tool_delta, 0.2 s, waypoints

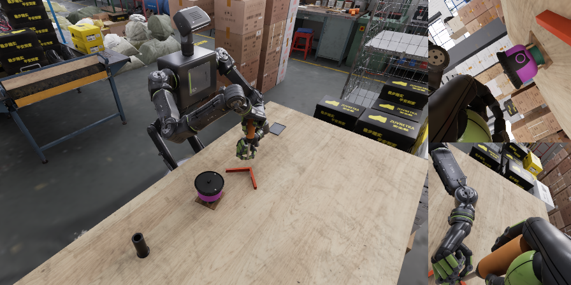R 147 582 781, 0 100 1, 85 -1 53, 28, tips 14 24 124, 23 67 126, 6 67 125, -10 43 56, -21 41 51. L 142 743 772, 4 14 -99, 100 3 5, 0, tips 18 -39 106, 19 -52 108, 6 -45 64, -10 -42 58, -22 -42 52. Base. Camera 884, -1 64 77, 100 1 0

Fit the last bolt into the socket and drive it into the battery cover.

R499498499500500492485t502521494i499489497m500490497r500500500l501499501 L500500500t500497499i500504497m500500500r500500500l501501500 B500500500
